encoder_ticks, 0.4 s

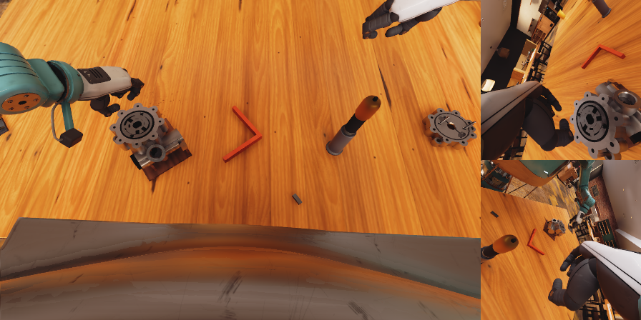R joints 88 57 -77 88 119 -68 -86, 531 -245 283, 35 12 -93, -23 97 3, 10, tips 17 30 107, 18 64 108, 7 44 74. L joints 28 69 -35 133 44 -61 11, 430 274 177, 20 21 -96, -76 65 -2, 11, tips 17 -29 106, 18 -65 108, 6 -44 74. Torso joints 321. Base. Head 3 66. Camera 122 3 593, 40 2 -92, 4 -100 0
3052,2701,1175,3051,3403,1280,1075,10,17,30,107,18,64,108,7,44,74,2371,2834,1646,3559,2551,1358,2177,11,17,-29,106,18,-65,108,6,-44,74,321,0,0,2048,2077,2803

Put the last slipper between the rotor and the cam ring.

3052,2701,1175,3051,3403,1280,1076,9,17,29,107,18,64,108,6,44,74,2425,2688,1604,3590,2603,1244,2236,11,17,-28,106,18,-65,108,6,-44,74,321,0,0,2048,2077,2803
